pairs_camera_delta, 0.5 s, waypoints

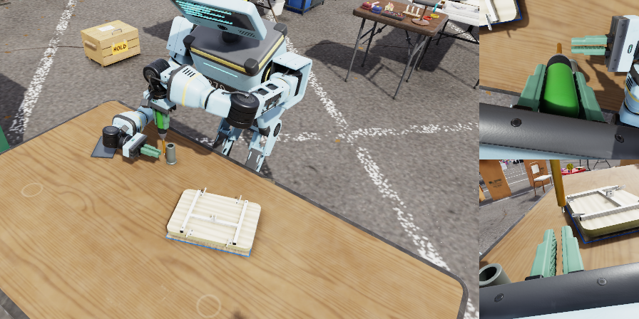R -330 -25 1473, 93 33 -16, -33 56 -76, 9. L -285 -132 1351, -7 75 65, -82 -42 39, 33. Base. Camera 1094, 7 -75 -65

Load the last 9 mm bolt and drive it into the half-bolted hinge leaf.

R: position x=-60 y=-56 z=+43 rotation rx=-14.8 ry=-30.5 rz=+19.2 grip=+10 | L: position x=+51 y=+50 z=-45 rotation rx=+0.0 ry=+0.0 rz=+0.0 grip=-10 | base forward=+0 left=+0 turn_left=+0.0
